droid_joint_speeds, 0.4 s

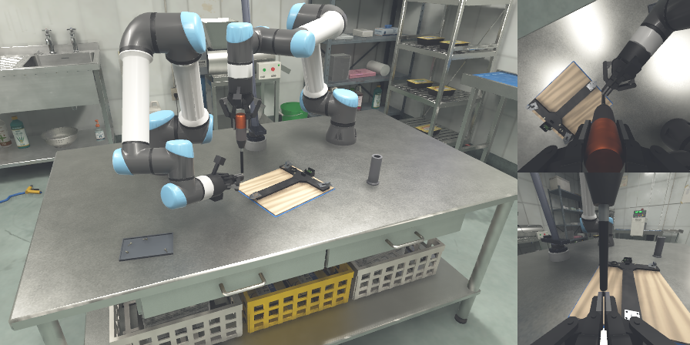R joints -16 25 119 70 47 11, 402 -211 87, -49 85 -20, 87 50 0, 2. L joints 50 26 68 95 90 27, 390 -190 284, 1 -1 -100, -40 -91 1, 35. Camera 1451 -522 700, -82 31 -48, 35 94 0

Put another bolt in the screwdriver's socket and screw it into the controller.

[0.00, 0.00, 0.00, 0.00, 0.00, 0.00, 1.00, 0.01, 0.01, -0.01, -0.01, 0.03, 1.19, 1.00]
